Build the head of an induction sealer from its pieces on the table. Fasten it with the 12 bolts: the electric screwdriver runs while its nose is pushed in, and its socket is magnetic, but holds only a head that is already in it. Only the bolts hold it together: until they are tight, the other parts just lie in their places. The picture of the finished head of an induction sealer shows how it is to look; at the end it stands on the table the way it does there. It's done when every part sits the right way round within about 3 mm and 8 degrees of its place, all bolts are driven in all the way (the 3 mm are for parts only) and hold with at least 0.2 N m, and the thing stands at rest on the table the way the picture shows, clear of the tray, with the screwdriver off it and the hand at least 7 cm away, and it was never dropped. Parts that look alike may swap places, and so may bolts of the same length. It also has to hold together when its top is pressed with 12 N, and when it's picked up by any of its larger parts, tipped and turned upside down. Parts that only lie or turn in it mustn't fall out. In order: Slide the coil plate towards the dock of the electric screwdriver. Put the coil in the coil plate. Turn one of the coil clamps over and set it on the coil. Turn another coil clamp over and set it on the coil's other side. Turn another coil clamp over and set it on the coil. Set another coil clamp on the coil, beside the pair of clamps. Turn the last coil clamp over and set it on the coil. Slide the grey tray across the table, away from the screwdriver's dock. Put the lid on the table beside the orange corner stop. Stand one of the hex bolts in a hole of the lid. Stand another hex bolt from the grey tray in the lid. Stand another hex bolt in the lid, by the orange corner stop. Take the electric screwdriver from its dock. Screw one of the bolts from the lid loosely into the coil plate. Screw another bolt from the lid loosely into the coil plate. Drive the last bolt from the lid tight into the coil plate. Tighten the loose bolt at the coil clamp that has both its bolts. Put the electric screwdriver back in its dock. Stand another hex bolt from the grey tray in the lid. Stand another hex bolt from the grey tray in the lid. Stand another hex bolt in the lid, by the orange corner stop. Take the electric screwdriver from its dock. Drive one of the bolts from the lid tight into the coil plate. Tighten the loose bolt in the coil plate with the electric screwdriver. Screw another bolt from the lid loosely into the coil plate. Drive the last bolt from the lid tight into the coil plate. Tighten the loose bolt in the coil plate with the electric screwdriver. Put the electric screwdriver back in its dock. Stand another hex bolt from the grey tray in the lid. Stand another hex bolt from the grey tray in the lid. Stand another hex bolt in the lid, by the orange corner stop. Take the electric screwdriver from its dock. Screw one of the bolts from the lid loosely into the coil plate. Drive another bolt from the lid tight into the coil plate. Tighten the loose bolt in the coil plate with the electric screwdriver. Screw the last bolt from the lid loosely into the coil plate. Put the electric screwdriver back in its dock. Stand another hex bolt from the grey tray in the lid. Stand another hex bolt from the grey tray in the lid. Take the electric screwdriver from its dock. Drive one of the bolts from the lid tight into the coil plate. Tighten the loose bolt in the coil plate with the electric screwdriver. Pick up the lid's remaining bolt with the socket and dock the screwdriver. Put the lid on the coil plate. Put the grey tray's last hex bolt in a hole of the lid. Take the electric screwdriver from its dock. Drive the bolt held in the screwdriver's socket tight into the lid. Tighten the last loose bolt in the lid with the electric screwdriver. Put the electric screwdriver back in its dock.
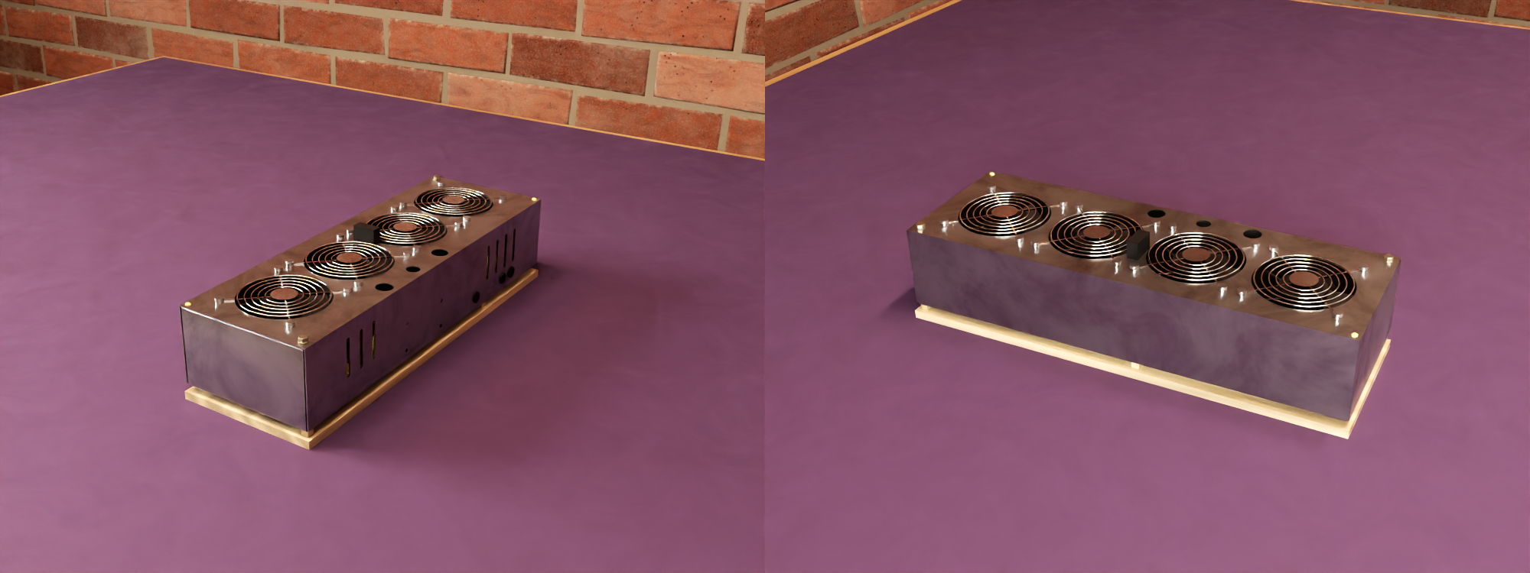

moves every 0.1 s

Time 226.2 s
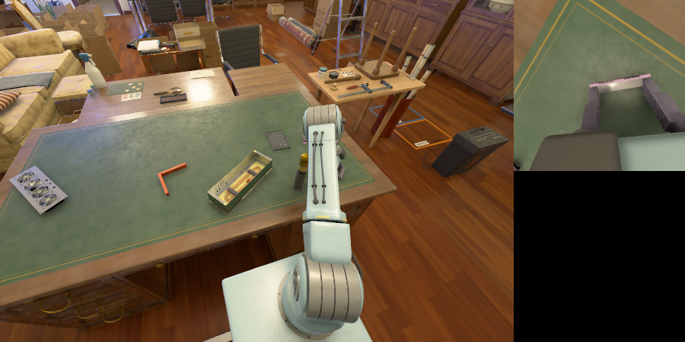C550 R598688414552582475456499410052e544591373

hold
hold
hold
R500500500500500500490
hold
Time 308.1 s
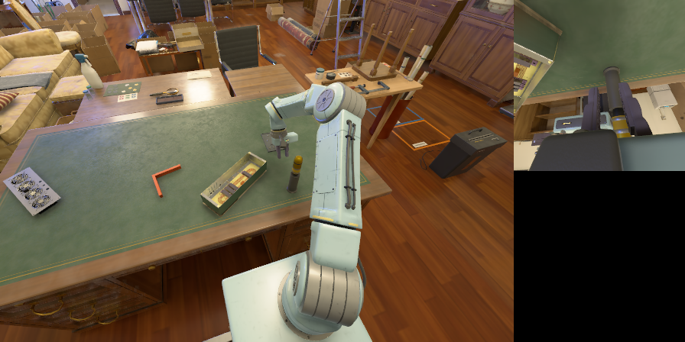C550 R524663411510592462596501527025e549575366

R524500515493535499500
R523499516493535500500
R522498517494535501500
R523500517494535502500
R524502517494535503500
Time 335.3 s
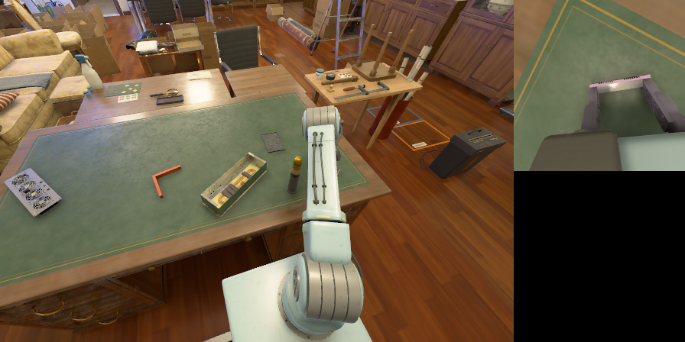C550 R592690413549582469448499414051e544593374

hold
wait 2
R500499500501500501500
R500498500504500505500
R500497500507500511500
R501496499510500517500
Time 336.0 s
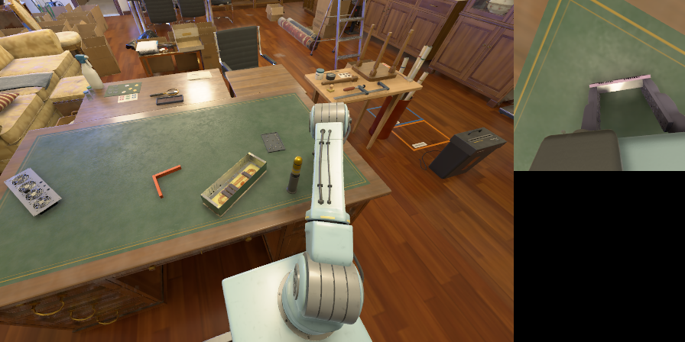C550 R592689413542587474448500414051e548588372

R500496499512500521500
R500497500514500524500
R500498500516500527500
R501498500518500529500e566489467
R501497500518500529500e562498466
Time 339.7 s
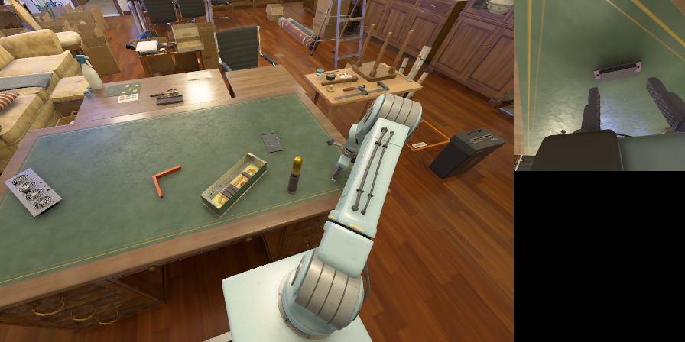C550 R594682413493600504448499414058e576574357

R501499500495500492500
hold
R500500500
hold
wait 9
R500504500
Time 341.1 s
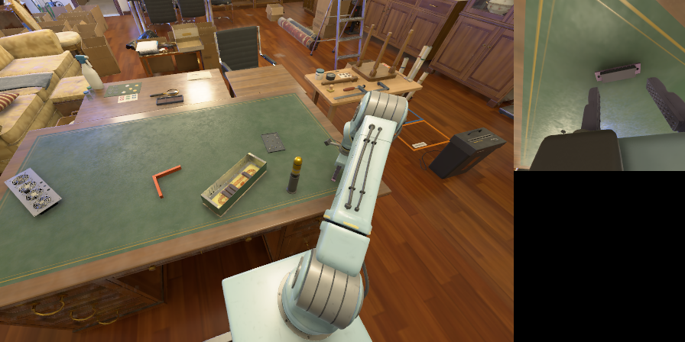C550 R594682413500600499448499414058e571574359

R500510500
R500515500500499499500
R500517500
R499515500
R500510500500500500495
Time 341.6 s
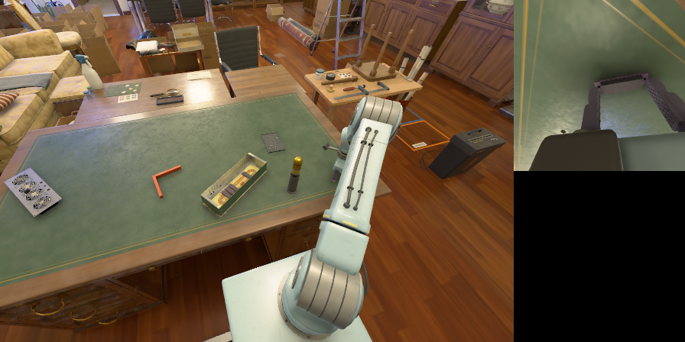C550 R594689413501600499449500414058e572579362

R499505499
R499502499
R499500499
R499500499
hold
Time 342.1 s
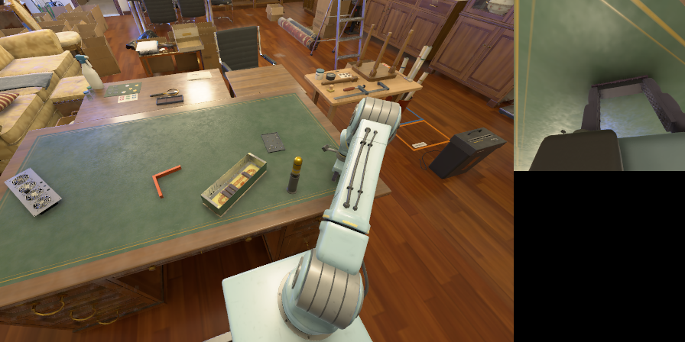C550 R593690413501600499449500414053e572580362

R499500500500500500460
R500500500500500500460
R500500500500500500460
R500500500500500500490
R500500500500500500490
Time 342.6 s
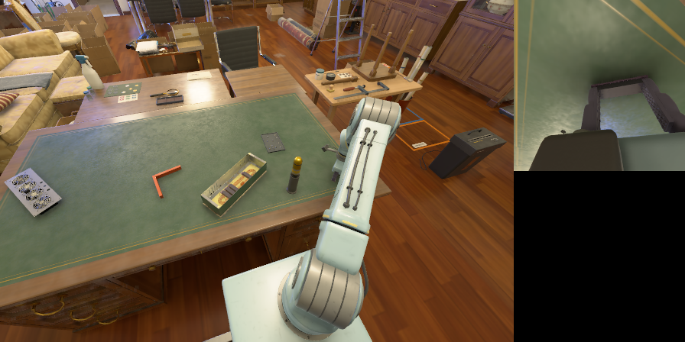C550 R593690413501600499449500414051e571579362

R500500500500500500490
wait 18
R500498500
R500494500
R497486499500497500500
R492475497500491500500
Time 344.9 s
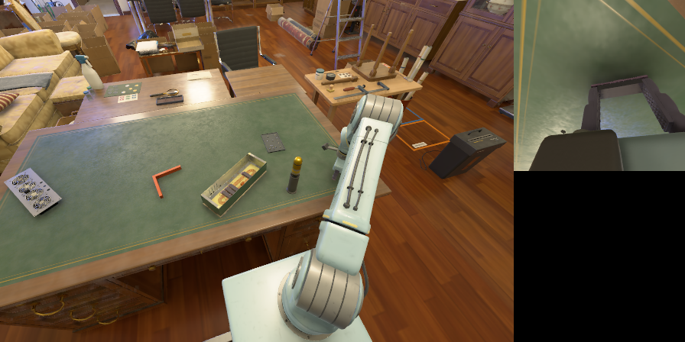C550 R592686412501600499452500412051e571577361

R485466495500483500500
R478461493499474500500
R472459493499468500500
R470457492500465500500
R469457492500464500500e494466477
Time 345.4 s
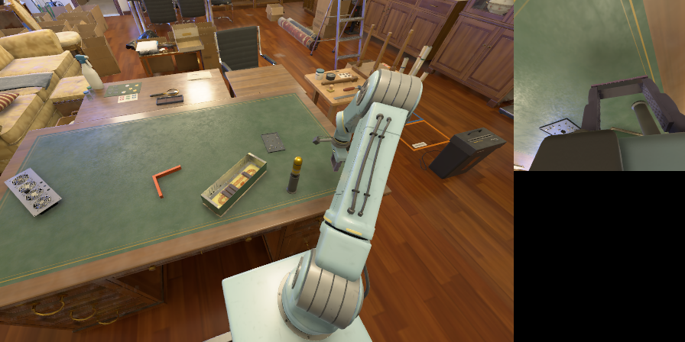C550 R579664409501600500505500400051e566559352

R468456492499463500500
R468459492499464500500
R467465492500464500500
R468474493500464500500
R469483493499463501500
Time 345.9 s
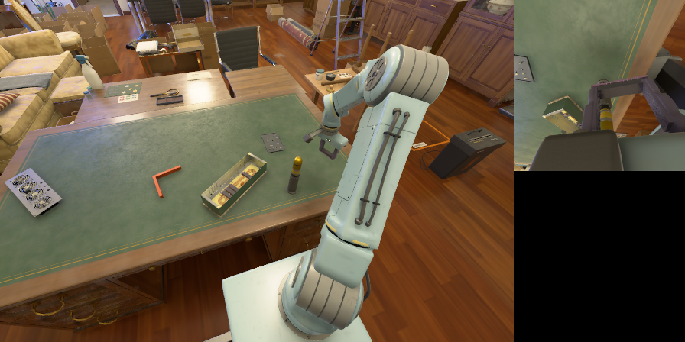C550 R561645404500600500568500427051e561544341

R469490493499464501500
R469494493500464500500
R468495494500464500500e498496495
R469496493500464500500
R470497493500464500500
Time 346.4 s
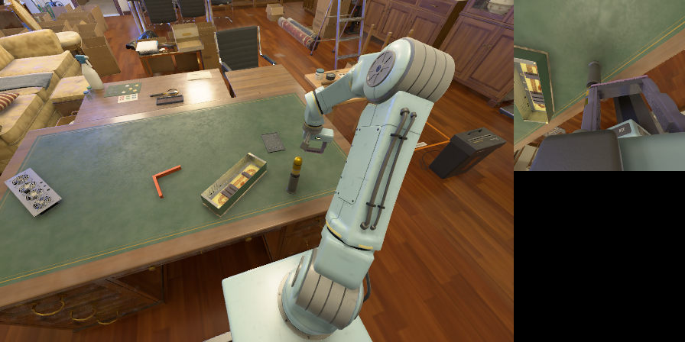C550 R545642400500600499599500487051e559541338

R467498495500464500500
R467500495500463500500
R469501494500464500500
R470502493500464500500e499503504
R470503493500464500500
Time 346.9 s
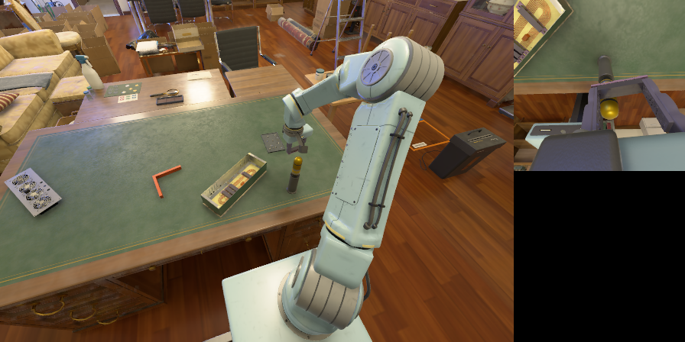C550 R528643397500600499584500554051e557541339

R470503494500464501500
R468502495500464500500
R468504495500464500500
R468506493500464500500
R470510492500464500500e495511513
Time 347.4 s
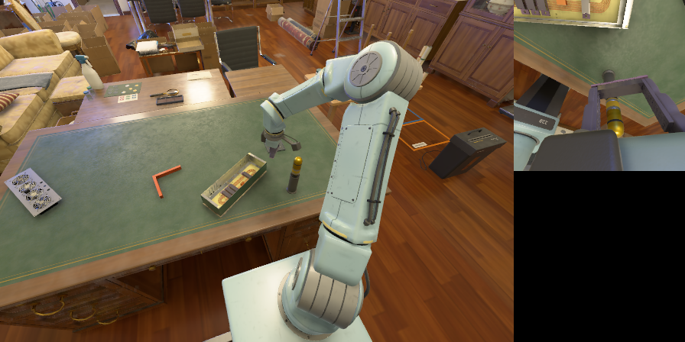C550 R511645393500600499531501595051e553544343

R470516492500464500500
R470523492500463500500
R468527491500463500500
R468528491500464500500
R468528493500464501500
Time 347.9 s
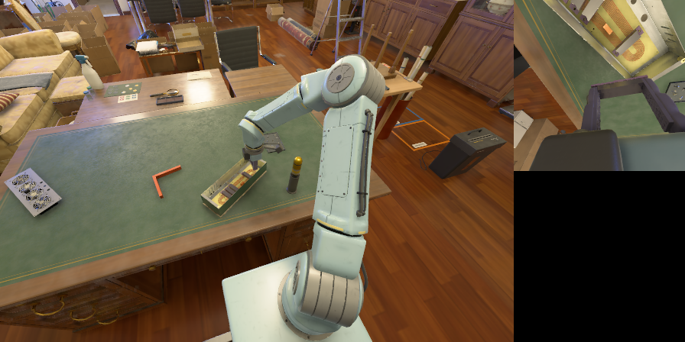C550 R494658389501600499462502593051e547554354

R469526494500465501500e484524520
R472525495501467500500
R477522496501472500500
R483515496500480500500
R490508497500489500500
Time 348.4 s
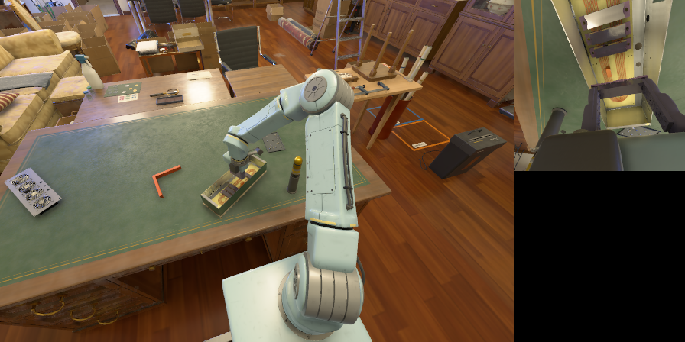C550 R481669386501600499422502562051e538564362

R496503499
R500501500500499501500
hold
R500499500500500500500
hold
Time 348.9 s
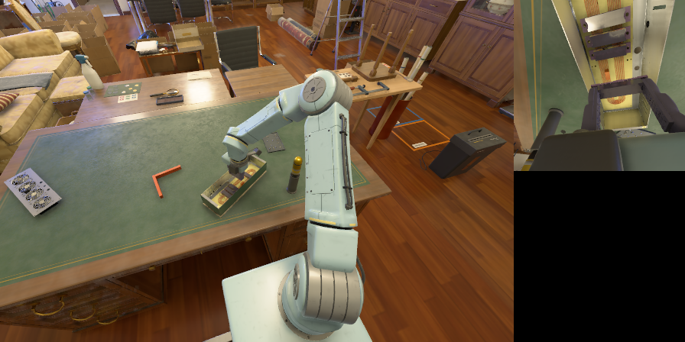C550 R481670386501600499420501560051e537565363

R500500500
hold
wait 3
R500501500
R499505499
R498511498
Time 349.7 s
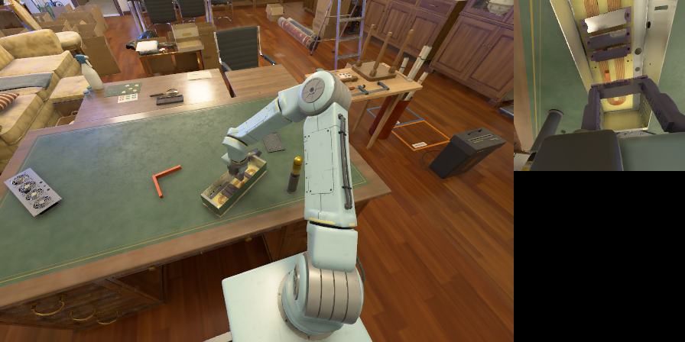C550 R480671386501600499420501561051e537565363

R499520497e498514508
R500525498
R502526499
R502522501
R501515501
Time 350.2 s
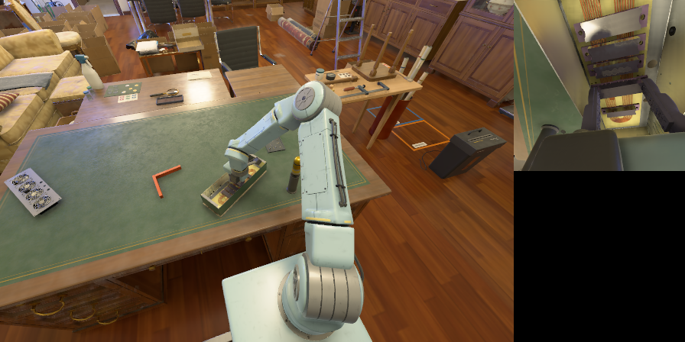C550 R481683385501600499420501561051e535573367

R501509501
R500504500
hold
hold
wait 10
R501502500
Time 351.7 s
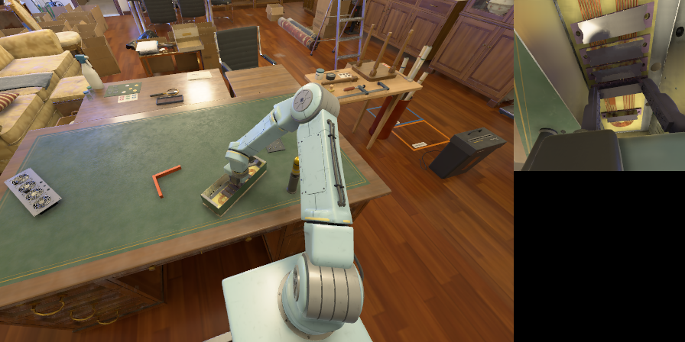C550 R481685385501600499420501561051e534575368

R501503499
R500503499
hold
R500502500
R501502500
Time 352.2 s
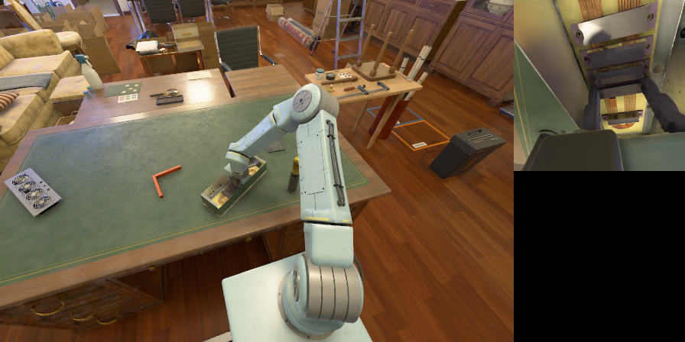C550 R481686385501600499420501561051e534576368

hold
hold
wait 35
R500501500499500500515
R500501500499500500510
hold
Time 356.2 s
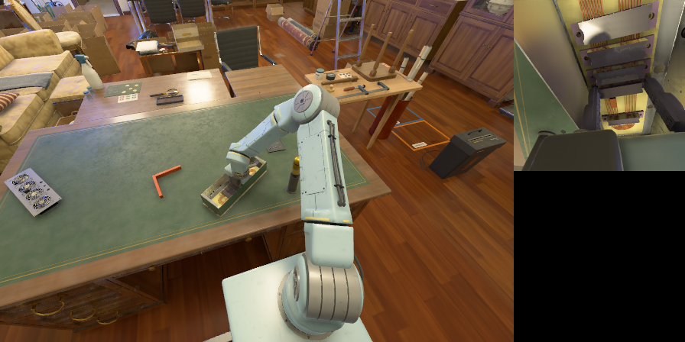C550 R481687385500600499420500560063e535576368

hold
hold
hold
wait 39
R500498500
R501493500
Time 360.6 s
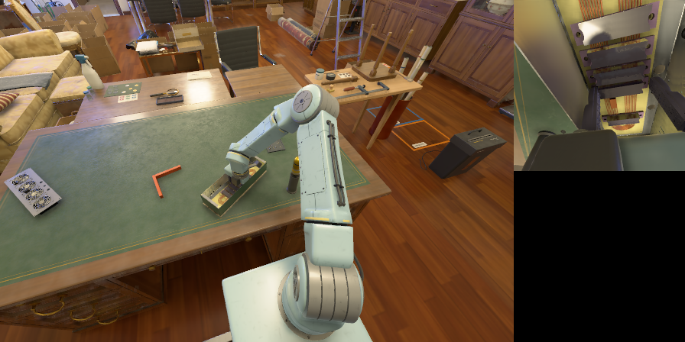C550 R481686385500600499420501560062e534576368

R501484500
R499475500
R498471501
R498473501
R501482505500501499500
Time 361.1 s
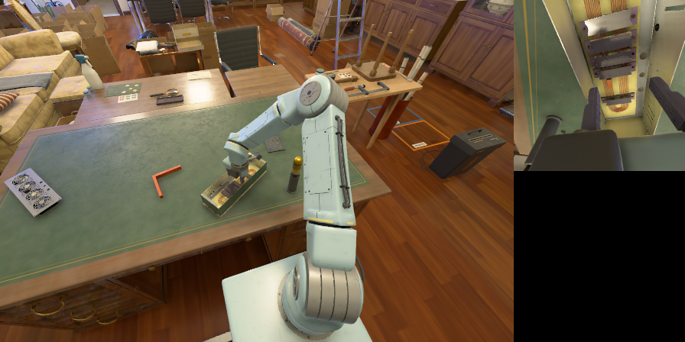C550 R481674385500600499420501560062e537568364

R506493512501503499500
R513499521501507499500e510505502
R520499530501510499460
R524500538502512498460
R526501542502514498460
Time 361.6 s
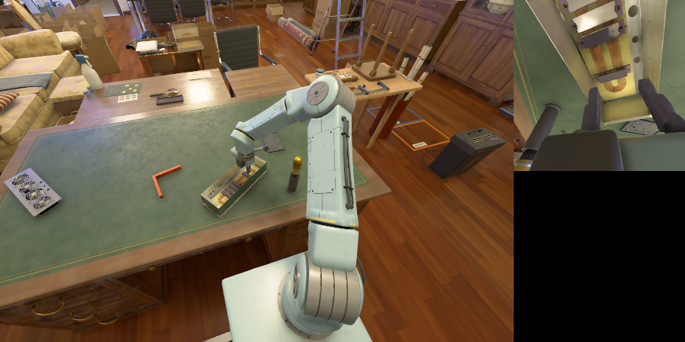C550 R487672396502600501428501569049e541569365

R527500545502514498469
R529499544502514497500
R530498544502514497500
R530498544502514497500
R529500544502514497500e502521510
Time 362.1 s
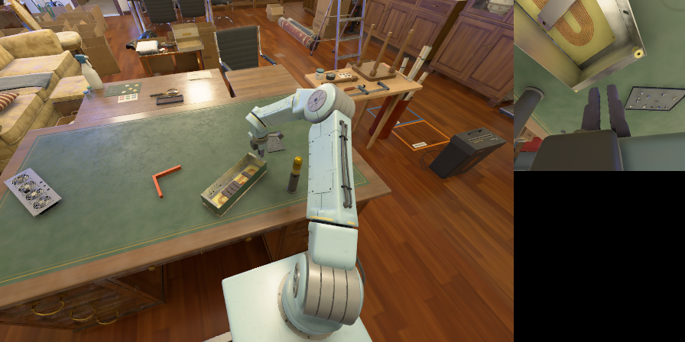C550 R504671423508600503452501587010e543576368

R527503545502514497500
R525507543502513497500
R521511538501511498500
R516512529501508498500
R512513519501505498500
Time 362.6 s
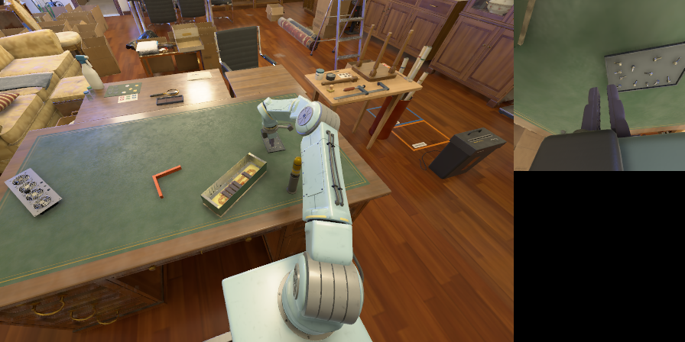C550 R516676444513599502472501596010e540592374

R505508509501503499500
R502503503
R501501500500500500500
hold
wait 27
R501501500
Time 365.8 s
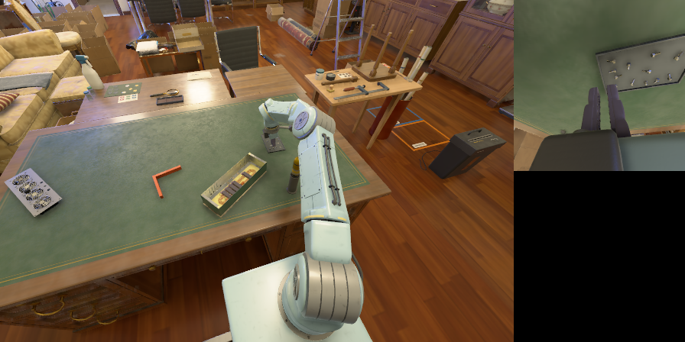C550 R518678446514599502475501597010e539596375

R503505501500500499500
R507510501501500497500
R512516502502500496500
R515519503502499496500
R512519503501500497500
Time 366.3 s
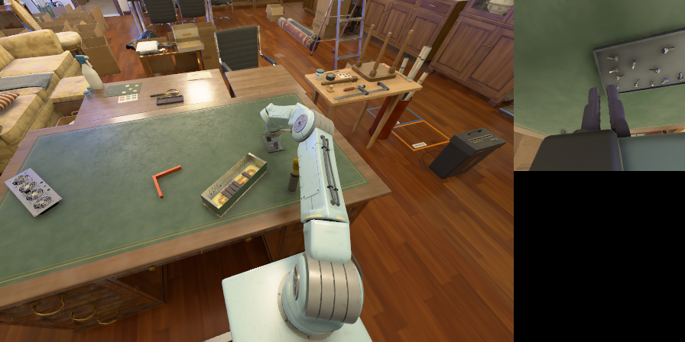C550 R522684447518598504475501597010e539599376

R506516502501500498500
R502511501
R501508500
R500505500
R499503501
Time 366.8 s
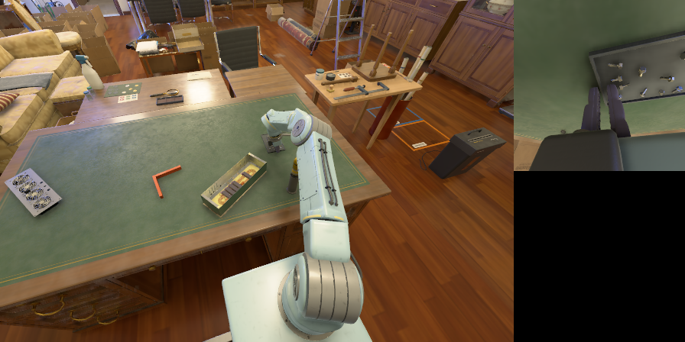C550 R524690448520598505474500597010e539603376

R499501502
hold
hold
R499501501500500500495
R499501501500500500495
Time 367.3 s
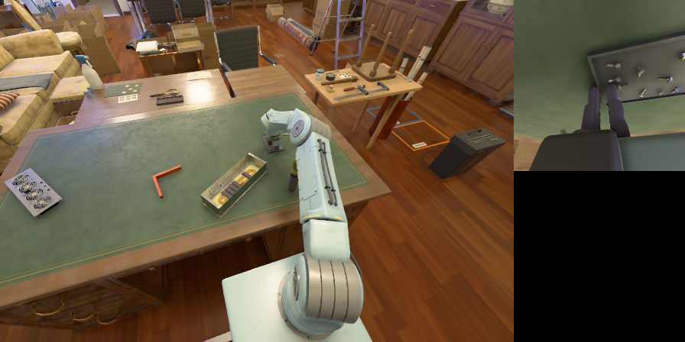C550 R524690448520598505474500597010e538604376

R499501501500500500495
R499501501500499500494
R499499501
hold
R499499501500500500500
hold
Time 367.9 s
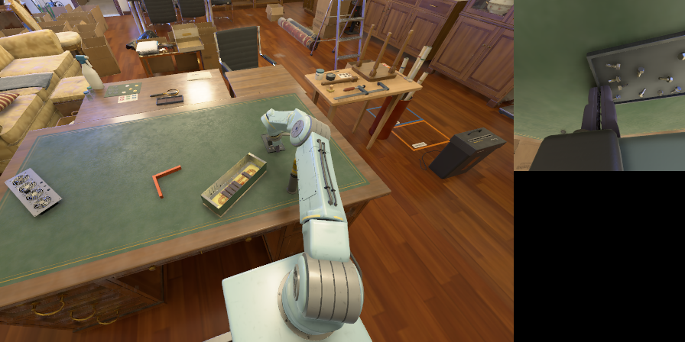C550 R524690448520598505475501597002e538604376

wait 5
R497498501
R494498500
R490499500
R488499499
R484499499
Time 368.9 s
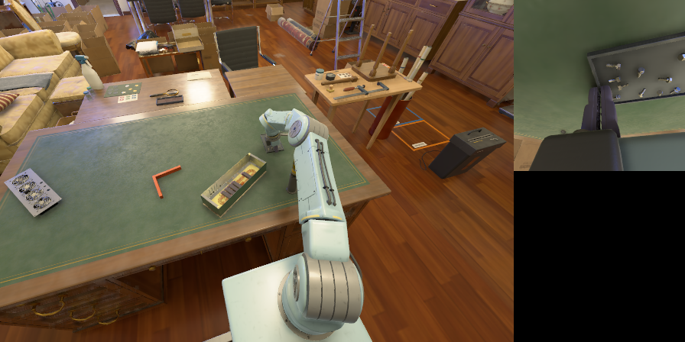C550 R522690448521598505476500597003e536604376

R481499498
R479500497499498501500
R477500497499498501500e490505501
R475499496
R474499495500498501500
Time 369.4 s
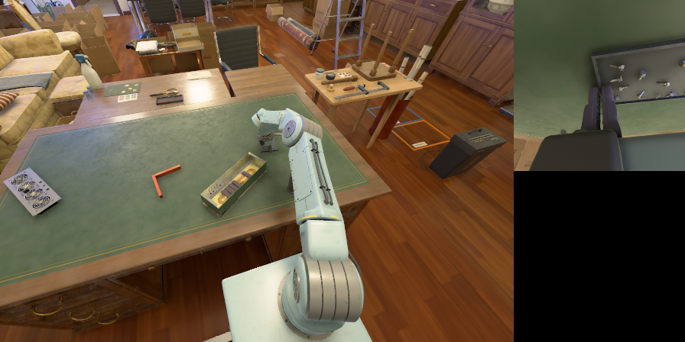C550 R513689446521598504478501597004e531604376

R472498495
R471498495499499501500
R473498496
R474497496500498501500
R475497496
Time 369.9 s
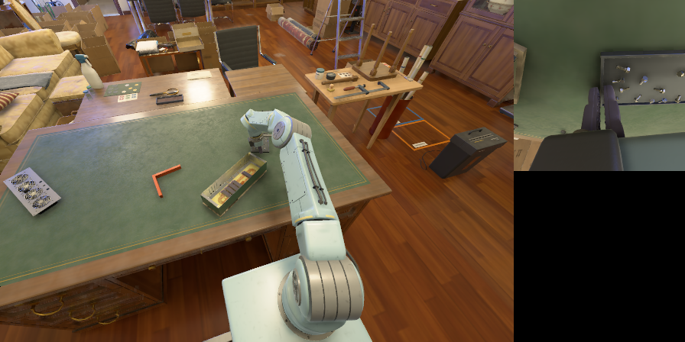C550 R501689444521598503479501598006e523604376

R476498496500498501500
R476500496
R475500496
R474500495500498501500
R474500494
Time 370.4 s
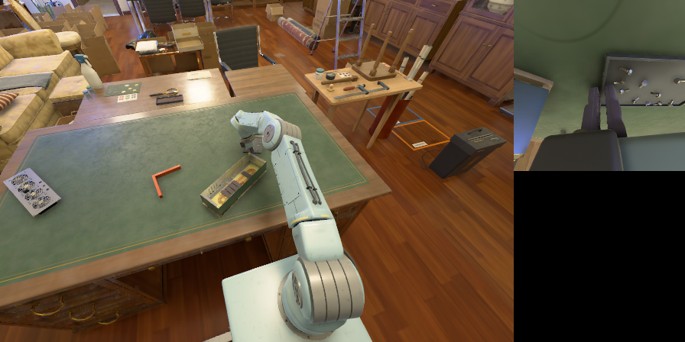C550 R491689442522597504481501598008e515606375

R473499493499498501500
R473499492
R473499492500498501500
R473499492
R473499492500498502500
